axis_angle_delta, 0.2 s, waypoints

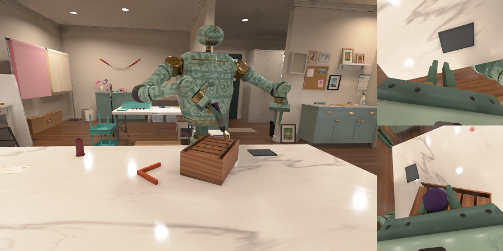R 475 -107 261, 28 70 -66, 93 -37 0, 30. L 380 330 187, 0 -1 -100, -64 -77 1, 13. Base. Camera 1278 -524 417, -93 30 -23, 31 95 2

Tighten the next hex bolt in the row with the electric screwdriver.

right position: 0.2 -0.2 0.8; rotation: -0.09 -0.63 0.77 0.2; gripper: 0.0
left position: -0.1 0.0 0.0; rotation: 0.82 -0.57 0.03 0.1
base: 0.0 0.0 0.0
